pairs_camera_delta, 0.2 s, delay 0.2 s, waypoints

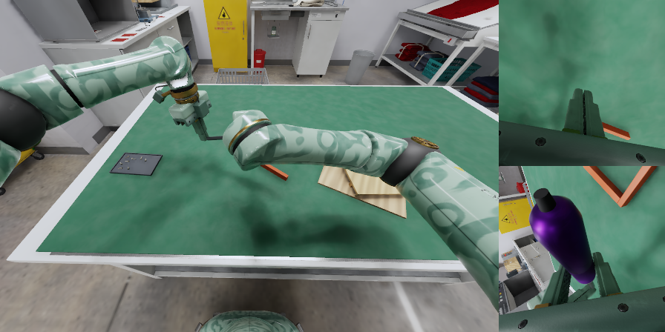R -19 -81 456, -12 -21 97, 9 97 22, 31. L -144 -95 526, 15 69 71, 41 -70 59, 1. Base. Head 0 50. Camera 455, 0 -65 -76

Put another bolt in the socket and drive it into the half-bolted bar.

R: position x=+1 y=+3 z=+2 rotation rx=+0.0 ry=+0.1 rz=-0.3 grip=-30 | L: position x=+0 y=+0 z=-1 rotation rx=+0.1 ry=-0.5 rz=+0.1 grip=-1 | base forward=+0 left=+1 turn_left=+0.0 | head pan=+0.4 tilt=+0.0
